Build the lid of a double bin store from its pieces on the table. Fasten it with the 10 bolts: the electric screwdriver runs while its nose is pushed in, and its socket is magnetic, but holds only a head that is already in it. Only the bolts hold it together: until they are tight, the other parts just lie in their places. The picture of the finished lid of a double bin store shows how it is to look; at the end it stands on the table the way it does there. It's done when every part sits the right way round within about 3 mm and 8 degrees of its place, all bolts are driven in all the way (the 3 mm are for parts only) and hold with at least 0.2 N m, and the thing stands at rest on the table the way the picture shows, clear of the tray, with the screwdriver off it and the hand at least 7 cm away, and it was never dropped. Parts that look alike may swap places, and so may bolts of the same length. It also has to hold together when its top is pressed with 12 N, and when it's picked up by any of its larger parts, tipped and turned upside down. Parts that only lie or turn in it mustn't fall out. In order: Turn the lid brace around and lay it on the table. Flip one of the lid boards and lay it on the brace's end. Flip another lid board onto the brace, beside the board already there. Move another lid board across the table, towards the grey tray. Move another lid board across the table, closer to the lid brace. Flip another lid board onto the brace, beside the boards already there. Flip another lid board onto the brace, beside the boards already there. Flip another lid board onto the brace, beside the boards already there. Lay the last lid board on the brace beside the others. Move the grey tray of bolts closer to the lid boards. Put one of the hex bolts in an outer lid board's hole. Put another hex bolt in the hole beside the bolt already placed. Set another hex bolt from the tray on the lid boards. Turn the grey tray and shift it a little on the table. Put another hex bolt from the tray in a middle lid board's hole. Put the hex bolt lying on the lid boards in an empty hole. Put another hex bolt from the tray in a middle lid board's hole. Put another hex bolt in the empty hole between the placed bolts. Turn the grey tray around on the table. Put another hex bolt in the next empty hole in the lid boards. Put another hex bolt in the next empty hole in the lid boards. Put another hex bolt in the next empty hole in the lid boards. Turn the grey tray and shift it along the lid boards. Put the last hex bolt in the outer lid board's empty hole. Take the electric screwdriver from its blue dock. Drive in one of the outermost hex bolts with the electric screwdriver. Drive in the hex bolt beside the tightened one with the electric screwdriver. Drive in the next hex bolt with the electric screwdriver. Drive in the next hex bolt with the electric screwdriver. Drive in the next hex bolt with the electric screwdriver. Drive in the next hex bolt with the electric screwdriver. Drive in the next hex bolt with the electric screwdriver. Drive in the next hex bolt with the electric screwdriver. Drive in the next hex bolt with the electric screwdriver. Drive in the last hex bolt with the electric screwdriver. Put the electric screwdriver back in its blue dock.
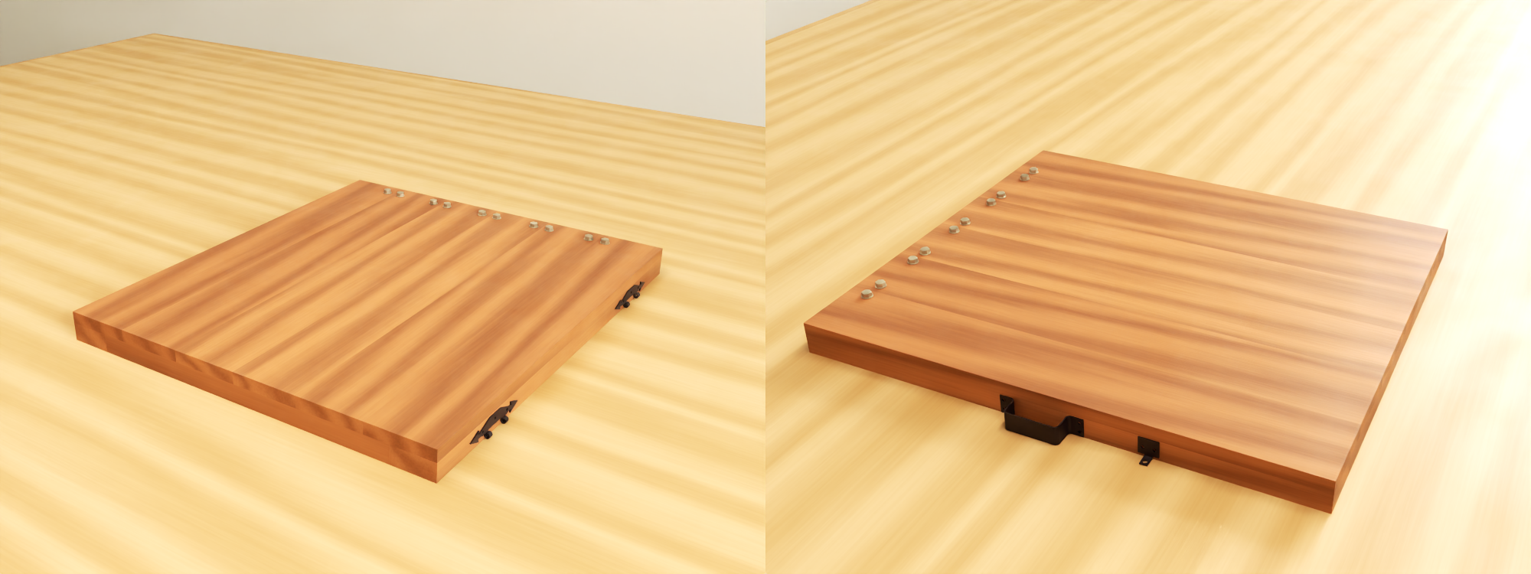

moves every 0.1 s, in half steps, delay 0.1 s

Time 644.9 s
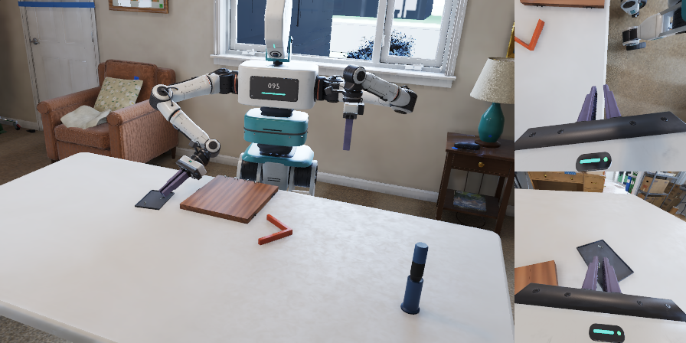C522 R417684648435550443435500576011e406608715 L587634650500600499520501598016e645597688

R500514498e507500493
R500514500 Le498504498
R500508500e505498495
Le498504498
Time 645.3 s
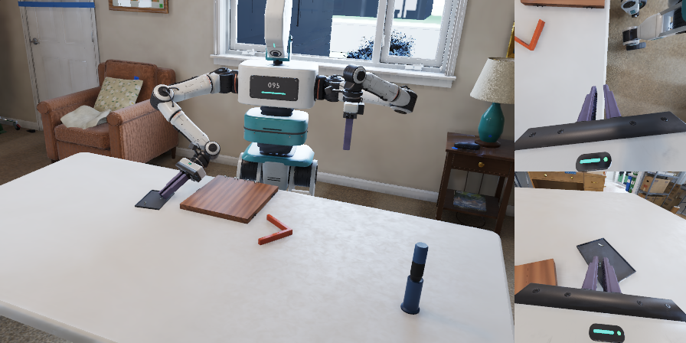C522 R417687647434550443435500576011e408608713 L587635651500600499520501598016e645598688

hold
hold
hold
hold
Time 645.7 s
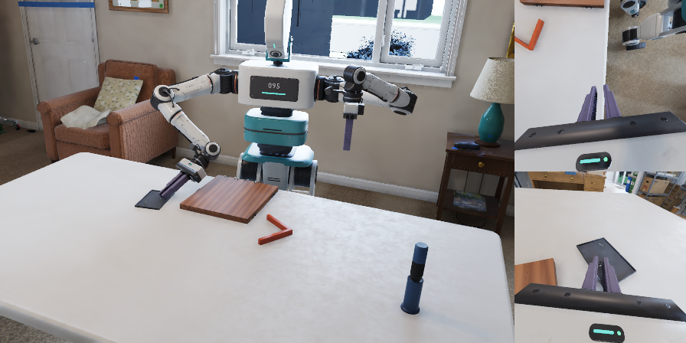C522 R417687647434550443434500576011e408608713 L587634650500600499520501598016e645598688

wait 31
R500504500502500500489
hold
hold
hold
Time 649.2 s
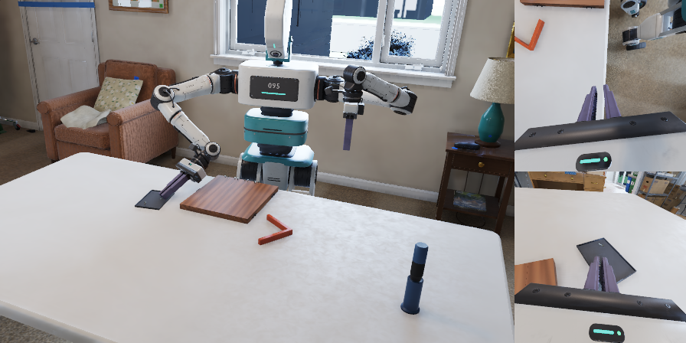C522 R417687647434550443434500576006e408608713 L587634650500600499520501598016e645598688

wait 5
R498496502
R500484502
R513468495502496500500
R531458492506492499500e503470493
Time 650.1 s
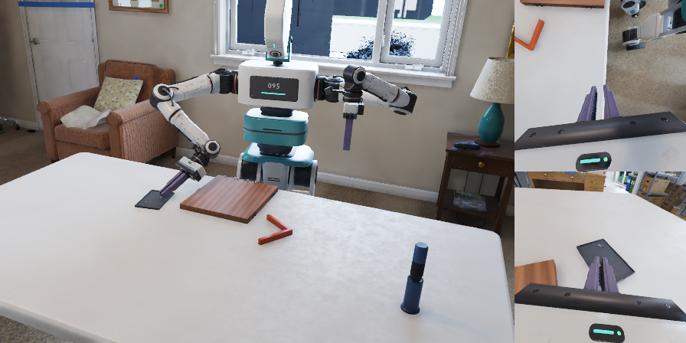C522 R418683647435551443433499575006e407606714 L587634650500600499520501598016e645598688

R556460485510488498500
R583470478514482497500
R595478477518476499500e532478465
R598482481520472498500 Le500500500
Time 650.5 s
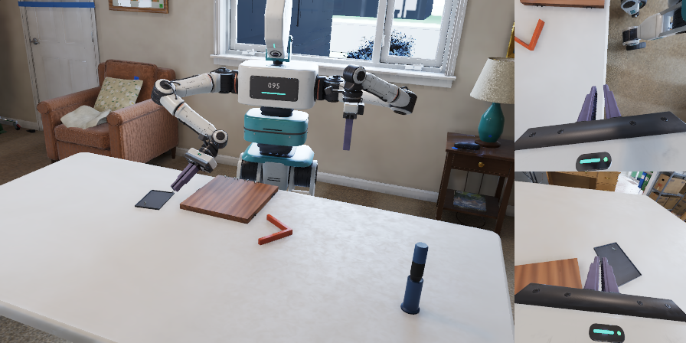C522 R434676643444558440424493565006e412600708 L587634650500600500520501598016e645597688

R602492492522468496500e529476472
R607502504524466495500 Le498504498
R608504510526464495500
R609510513527462495500
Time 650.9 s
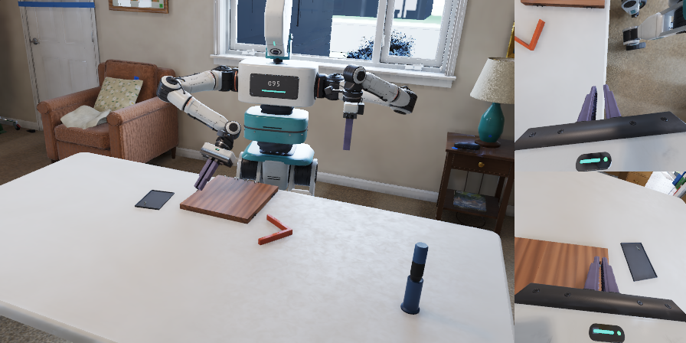C522 R455675643459568439412486545006e417596703 L587634650500600499520501598016e645598688

R603506515527462495500e529482480
R596502520526462495500 Le500500500
R592502535527460495500
R592502551529460494500
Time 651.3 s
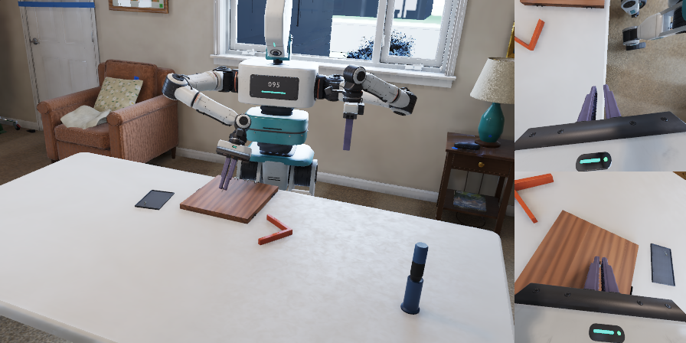C522 R477676647478581445402483514006e424592698 L587634650500600499520501598016e644599688

R590502564532458496500
R587496571532456496500
R586498573531456494500
R587500571531458494500
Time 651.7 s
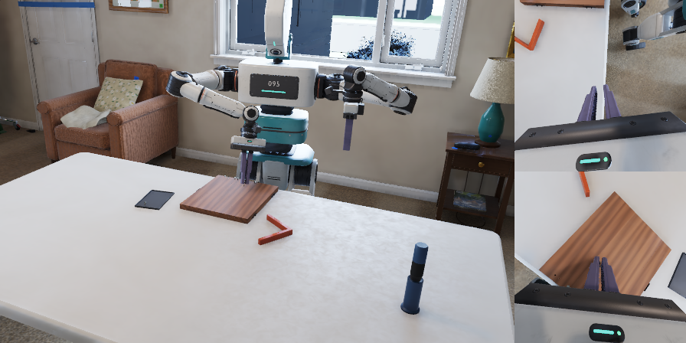C522 R497676661496592462403487478006e428589695 L587634650500600499520501598016e645598688

R580504566530460496500
R568506558528464497500e536504485
R546512538520474496500 Le500500500
R526518517509486496500
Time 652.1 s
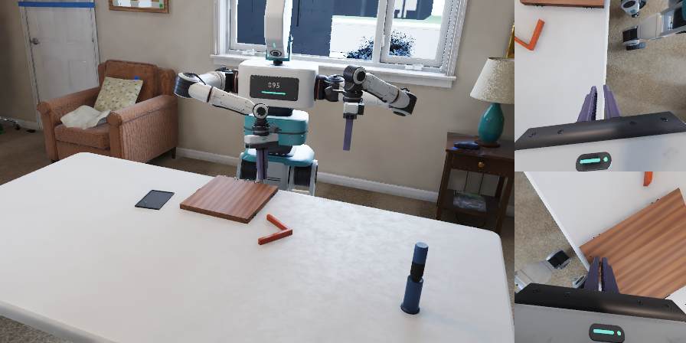C522 R514678675507598484415498448006e437590691 L587635650500600500520500598016e644599688

R510522508
R503520504
R500510500500500500500
hold
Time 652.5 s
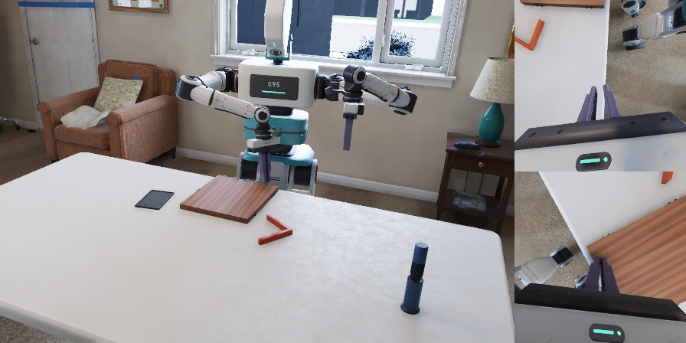C522 R516681677509599486416500446006e438592690 L587634650500600499520501598016e645598688

hold
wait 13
R500502500
R500504500
R500506500
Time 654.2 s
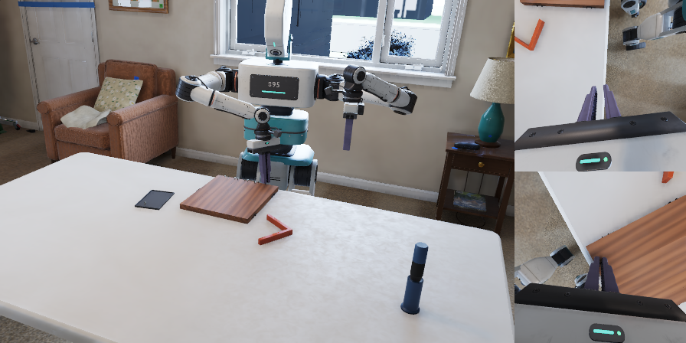C522 R516682677509599486416500446006e438593690 L587634650500600499520501598016e645598688

R500508500
R500508502
R500510502
R498510502
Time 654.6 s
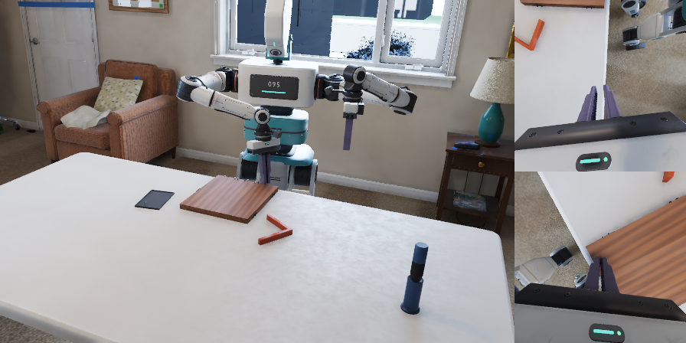C522 R516682677509599486416499446006e438593690 L587634650500600499520501598016e645598688

R499508504
R497508505
R497508507
R497506505505500503500
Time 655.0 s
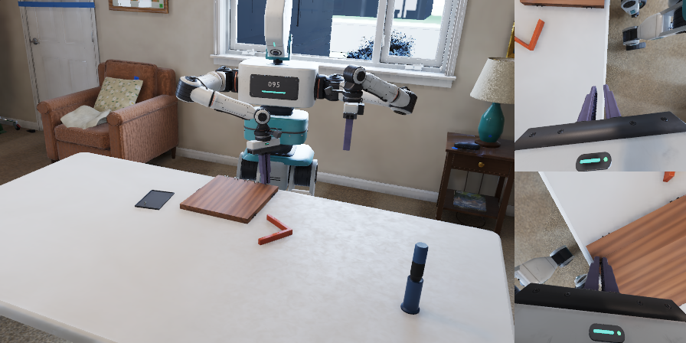C522 R516683677509599485416500446006e438593690 L587634650500600499520501598016e645598688

R497506505509500506500
R496508503514500509500
R496510503519500515500
R496510501524500518500
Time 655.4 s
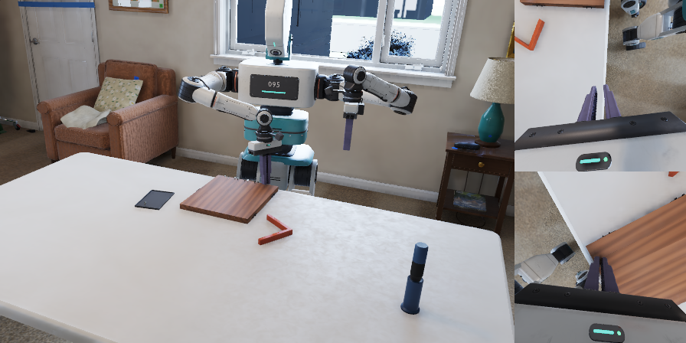C522 R516683677503600495416500446006e442593689 L587634650500600499520501598016e645598688

R498510500526500517500
R498508500525500515500
R498508500523500516500
R498506500521500514500
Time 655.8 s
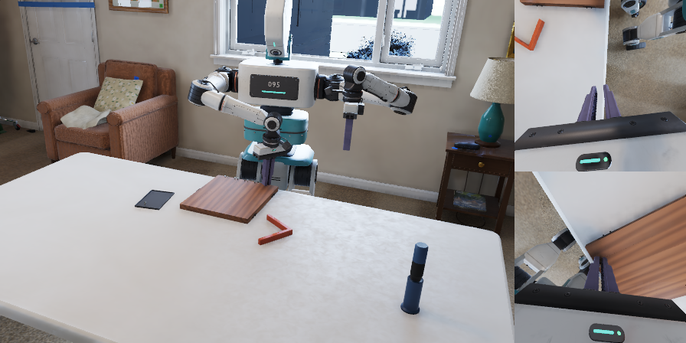C522 R516684676491598515416500446006e453596686 L587634650500600499520501598016e645598688

R500504500519498515500
R500504500514498509500
R500504500507500505500
R498506500
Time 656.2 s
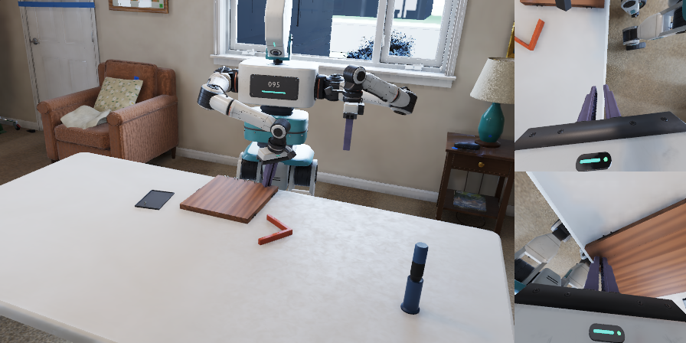C522 R516684676484595525416500446006e459599685 L587634650500600499520501598016e645598688

R498508500
R498510500
hold
hold
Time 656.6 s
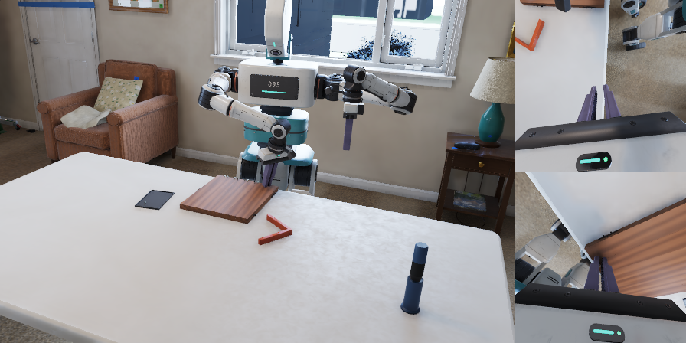C522 R516684676484595526416500446006e460599685 L587634651500600499520501598016e645598688

hold
Re491554504
hold
hold
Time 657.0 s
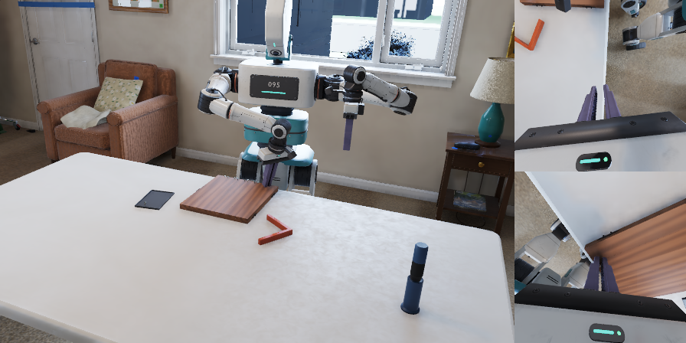C522 R516684676483595526416500446006e459603685 L587635651500600499520501598016e645598688

hold
hold
hold
hold
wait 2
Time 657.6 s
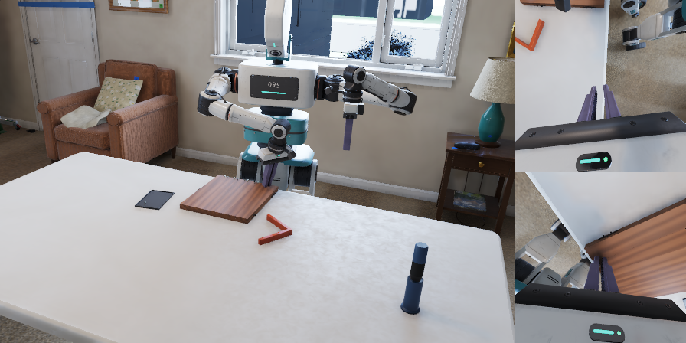C522 R516684676483595526416500446006e459605686 L587634651500600499520501598016e644598688

hold
hold
hold
hold
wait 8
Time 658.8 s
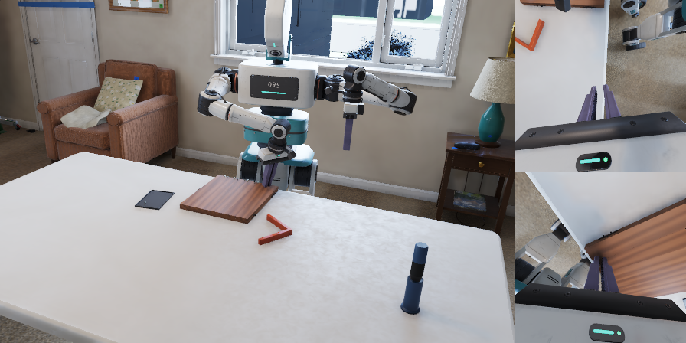C522 R516684676483595526416500446006e459605686 L587634651500600499520501598016e644598688

hold
hold
hold
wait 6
R500510500500500500514
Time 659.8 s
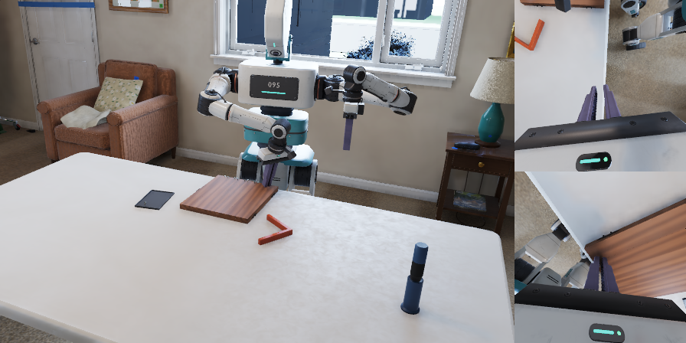C522 R516684676483595526416500446006e459605686 L587634651500600499520501598016e644598688

R500510500500500500505
hold
hold
hold
hold
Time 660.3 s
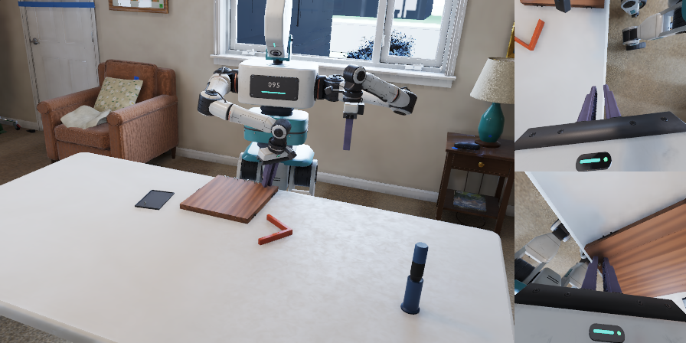C522 R516684676483595526416500446012e459605686 L587634651500600499520501598016e644598688

hold
hold
R498506500
R498500500
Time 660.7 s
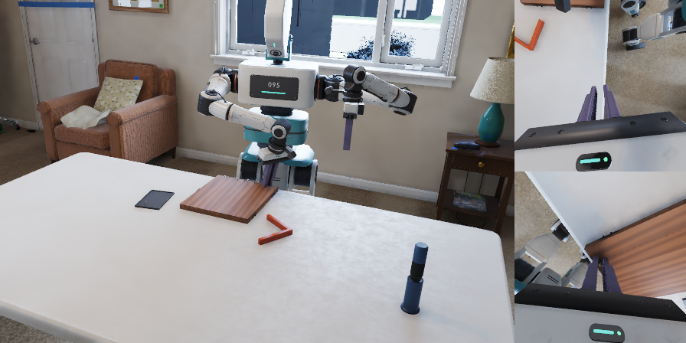C522 R516684676484595526416500446011e459605686 L587634651500600499520501598016e644598688

R494488499
R487472498498502500500
R474468493498506498540
R450476485498510498540
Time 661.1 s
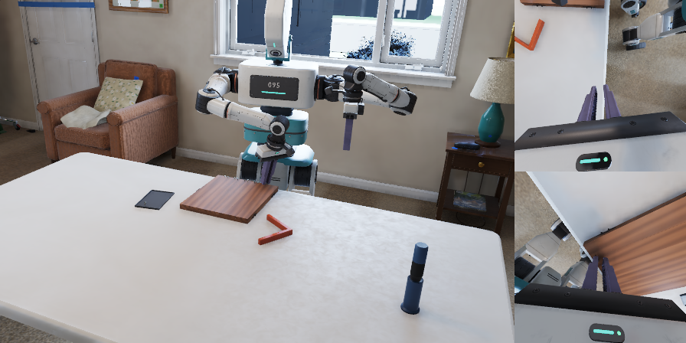C522 R514680676484595525415500447011e457603686 L587634650500600499520501598016e644598688

R429490479495516497540
R413500474493520497540
R409502473493520497540
R410500475493520497540
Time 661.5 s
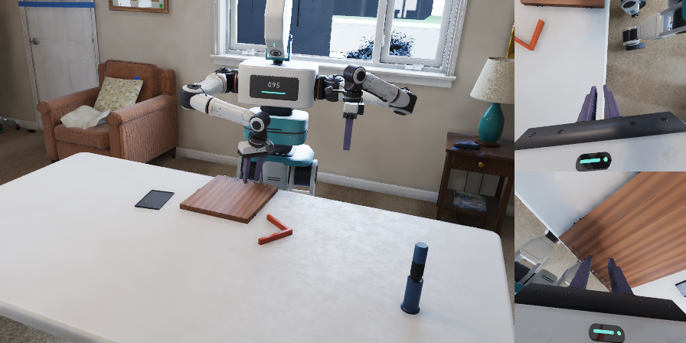C522 R498678671489597523409500458050e441600689 L587634650500600499520501598016e644598688

R412498476493518497540
R411498474494518499540
R409498471494520499529
R404500470492520500500
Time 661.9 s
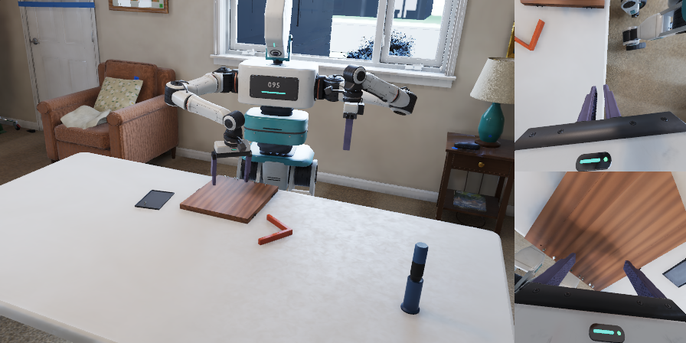C522 R475678664495598518403500474126e421599699 L587634650500600499520501598016e645598688

R407502471492520500500
R411502474492520500500
R416502476492518500500
R415502474492518500500
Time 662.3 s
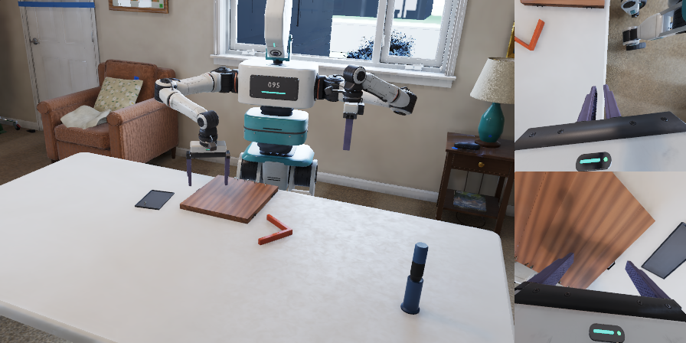C522 R457678659498599513401500487126e413599707 L587634650500600499520501598016e645598688

R409502473494520501500
R401502472492520502500
R401502472492520502500
R405502474492520502500
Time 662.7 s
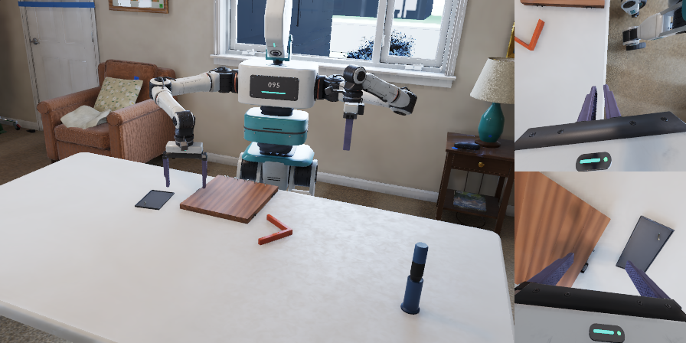C522 R434679652500600507400499504126e405599716 L587634650500600499520501598016e644598688

R410502475492518502500
R411502474492518502500
R426502476492516502500e495496507
R448502482494512503500
